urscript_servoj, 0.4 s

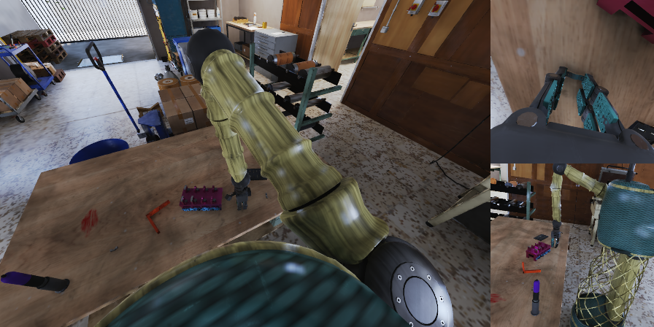R joints 115 -6 -5 122 136 -9 -27, 539 -226 785, 0 0 -100, 96 -27 0, 30. Torso joints 760. Base. Head -27 47. Camera 122 -37 1608, 61 -31 -73, -45 -89 0
servoj([2.0094, -0.1105, -0.0793, 2.1255, 2.3666, -0.1648, -0.4633])
rq_move(187)
set_torso([0.760])
set_base([0.000, 0.000, 0.0000])
set_head([-0.4715, 0.8191])

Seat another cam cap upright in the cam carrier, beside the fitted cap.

servoj([2.1181, 0.0363, -0.0027, 2.1644, 2.2833, -0.0764, -0.4560])
rq_move(194)
set_base([0.000, 0.000, 0.0002])
